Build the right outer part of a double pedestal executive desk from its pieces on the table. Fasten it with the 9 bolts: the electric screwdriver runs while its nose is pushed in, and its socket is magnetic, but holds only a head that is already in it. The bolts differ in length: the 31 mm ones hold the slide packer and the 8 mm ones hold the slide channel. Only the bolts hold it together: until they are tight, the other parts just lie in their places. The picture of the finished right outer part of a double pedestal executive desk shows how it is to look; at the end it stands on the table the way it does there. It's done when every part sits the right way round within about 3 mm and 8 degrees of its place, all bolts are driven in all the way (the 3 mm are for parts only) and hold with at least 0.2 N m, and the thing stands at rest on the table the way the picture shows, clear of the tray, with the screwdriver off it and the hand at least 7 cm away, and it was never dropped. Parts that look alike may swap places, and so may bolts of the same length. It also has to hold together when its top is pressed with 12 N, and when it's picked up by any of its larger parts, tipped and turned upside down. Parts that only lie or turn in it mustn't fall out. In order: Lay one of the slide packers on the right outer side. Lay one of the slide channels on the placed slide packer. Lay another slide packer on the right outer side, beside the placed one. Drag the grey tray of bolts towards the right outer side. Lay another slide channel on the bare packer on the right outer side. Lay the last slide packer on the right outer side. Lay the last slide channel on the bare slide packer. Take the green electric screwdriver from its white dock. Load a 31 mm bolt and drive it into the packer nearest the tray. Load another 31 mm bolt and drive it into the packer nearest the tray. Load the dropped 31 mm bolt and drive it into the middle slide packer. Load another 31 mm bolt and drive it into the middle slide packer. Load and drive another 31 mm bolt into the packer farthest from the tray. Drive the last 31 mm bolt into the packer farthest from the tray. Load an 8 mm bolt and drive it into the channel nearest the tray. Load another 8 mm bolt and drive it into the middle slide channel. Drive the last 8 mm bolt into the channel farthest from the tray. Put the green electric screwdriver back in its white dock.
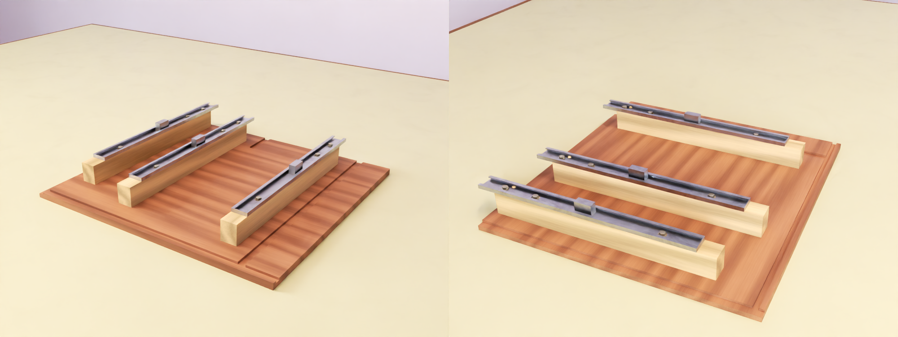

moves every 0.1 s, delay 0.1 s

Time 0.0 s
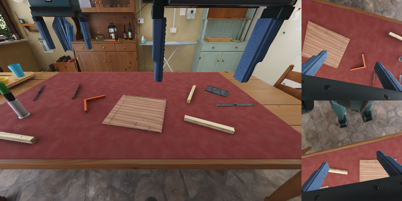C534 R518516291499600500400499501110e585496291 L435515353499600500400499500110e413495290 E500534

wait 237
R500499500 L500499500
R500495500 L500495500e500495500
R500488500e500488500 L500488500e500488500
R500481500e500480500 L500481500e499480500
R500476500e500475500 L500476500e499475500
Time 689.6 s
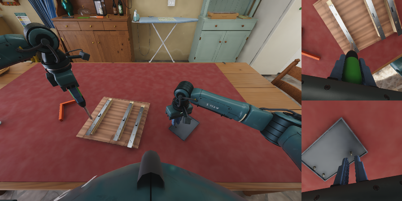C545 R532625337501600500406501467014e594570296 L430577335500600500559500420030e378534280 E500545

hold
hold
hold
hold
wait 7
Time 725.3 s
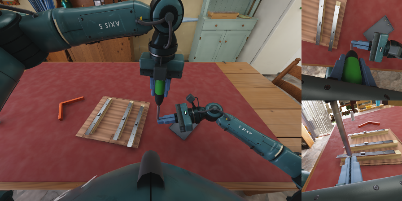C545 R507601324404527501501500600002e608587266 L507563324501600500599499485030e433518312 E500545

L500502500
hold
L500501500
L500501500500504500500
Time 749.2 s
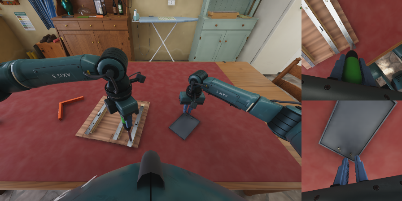C545 R550624355500600500400500502015e597565296 L479585312500600497560498420030e404537305 E500545

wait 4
L499504500
hold
L499504500
L499504500
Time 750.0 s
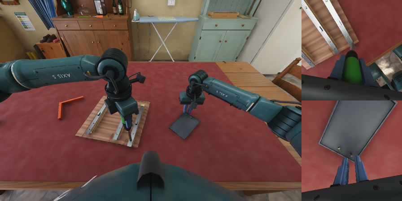C545 R550624355500600500400500502015e597565297 L479585312500600497560498420030e404538305 E500545

L499505500
hold
hold
L500505500
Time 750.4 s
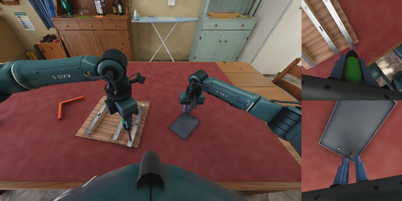C545 R550624355500600500400500502015e597565297 L478586312500600497560498420030e404538305 E500545

hold
hold
hold
hold
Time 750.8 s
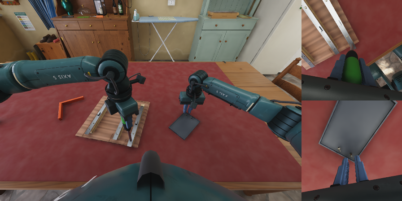C545 R550623355500600500400500502015e597565297 L479586312500600497560498420030e404538305 E500545

hold
Le501519499
L499505500
hold
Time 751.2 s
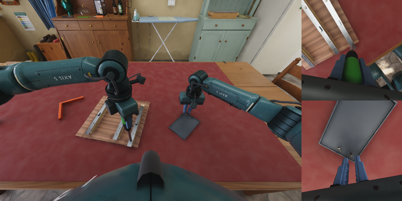C545 R550625355500600501400500502015e597565296 L479588312500600497560498420030e404544304 E500545

hold
L500505500
hold
hold
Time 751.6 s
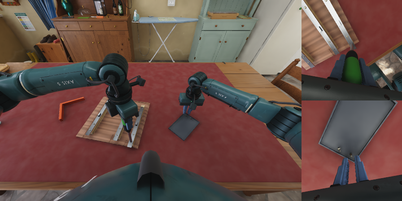C545 R550625355500600500400500502015e597566296 L479588312500600497560498420030e405544304 E500545

hold
L499505500
hold
hold
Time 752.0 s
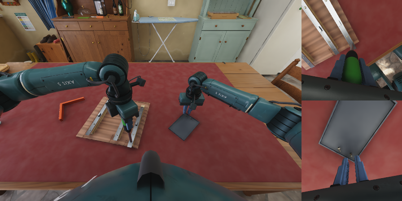C545 R550625355500600500400500502015e597566296 L478589312500600497560498420030e404544304 E500545

hold
L500505500
hold
hold
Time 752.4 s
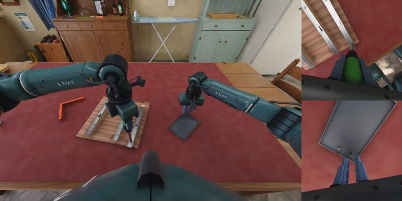C545 R550625355500600500400500502015e597566296 L479589312500600497560498420030e405545304 E500545

L499505500
hold
hold
hold
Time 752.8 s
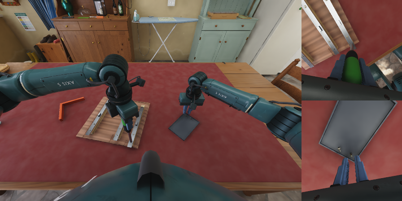C545 R550625355500600500400500502015e597566296 L478589312500600497561498420030e404545304 E500545

hold
hold
hold
hold
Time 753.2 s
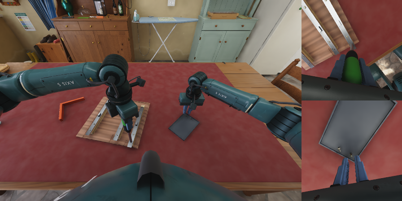C545 R550625355500600500400500502015e597566296 L478589312500600497560498420030e404545304 E500545

hold
hold
hold
hold
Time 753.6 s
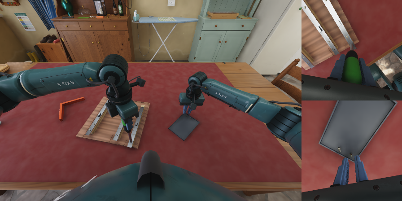C545 R550625355500600500400500502015e597566296 L478589312500600497560498420030e404545304 E500545

hold
hold
hold
hold
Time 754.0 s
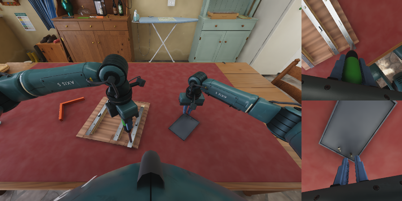C545 R550625355500600500400500502015e597566296 L478589312500600497560498420030e404545304 E500545

hold
R500501500500500500496
R500503499
R500506497
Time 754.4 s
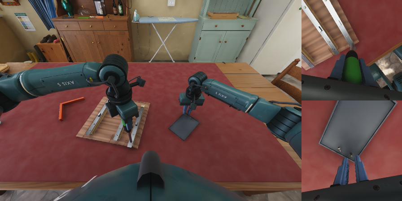C545 R550626355500600501400500502011e597566296 L478589312500600497560498420030e404545304 E500545

R500506497
R500505498
R499503499
hold
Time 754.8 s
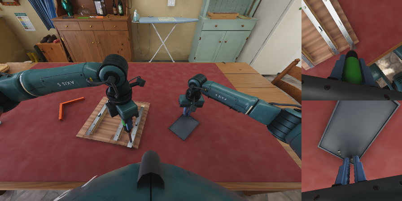C545 R550628353500600500400500502011e598567296 L478589312500600497560498420030e404545304 E500545

hold
hold
hold
hold
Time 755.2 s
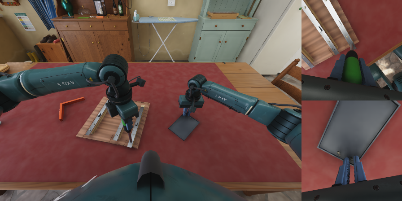C545 R550628353500600501400500502011e598567296 L478589312500600497560498420030e404545304 E500545

hold
R501501500
R501502500500500500497
R501503500500500500504
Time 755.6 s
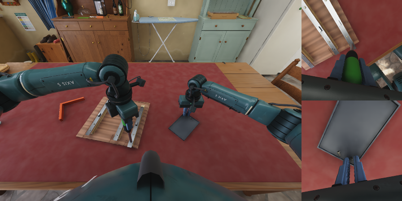C545 R550628353500600501400500502011e598567295 L478589312500600497560498420030e404545304 E500545

hold
hold
L500506500
R500501498
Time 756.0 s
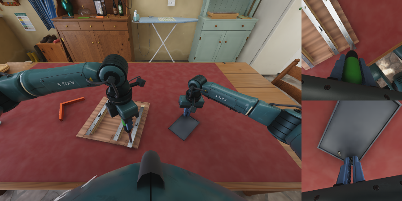C545 R550628353500600501400500502007e598567295 L478589312500600497560498420030e404545304 E500545

R499502496
R499502494
R498502492 L499505500
R498501492
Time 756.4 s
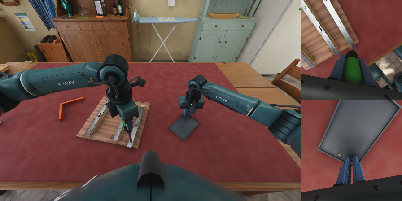C545 R550628352500600501400500502007e599567294 L479589312500600497560498420030e404545304 E500545

R498501493
R499500494
R499500494500500500514
R499500496500500500503
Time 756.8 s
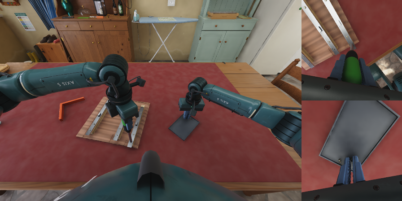C545 R549629348500600501400500502007e600568293 L478589312500600497560498420030e404545304 E500545

hold
R500500503
R500498506
R499498506
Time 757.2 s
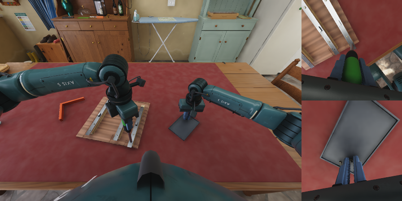C545 R549628348500600501400500502010e600567294 L478589312500600497560498420030e404545304 E500545

hold
R500500501
hold
hold
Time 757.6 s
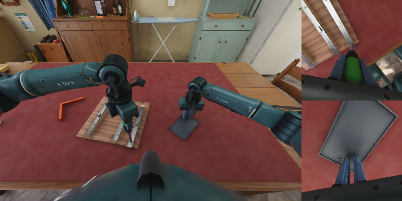C545 R549628349500600501400500502010e599567294 L478589312500600497560498420030e404545304 E500545

hold
hold
hold
hold
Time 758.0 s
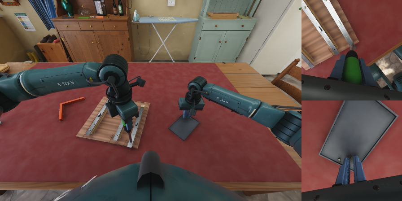C545 R549628349500600501400500502010e600567294 L478589312500600497560498420030e404545304 E500545

hold
hold
hold
hold
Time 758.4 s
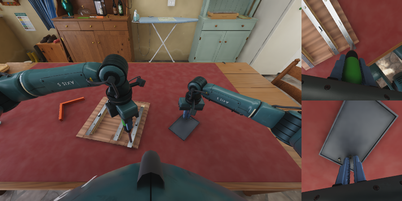C545 R549628349500600501400500502010e600567294 L478589312500600497560498420030e404545304 E500545

hold
hold
hold
hold
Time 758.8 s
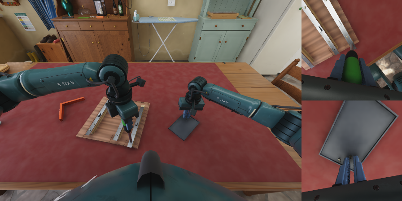C545 R549628349500600501400500502010e600567294 L478589312500600497560498420030e404545304 E500545

hold
hold
hold
hold
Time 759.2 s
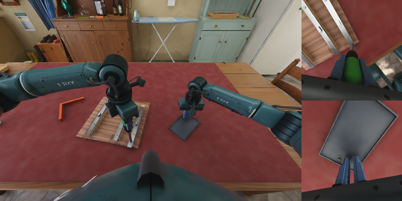C545 R549628349500600501400500502010e600567294 L478589312500600497560498420030e404545304 E500545

hold
hold
hold
hold
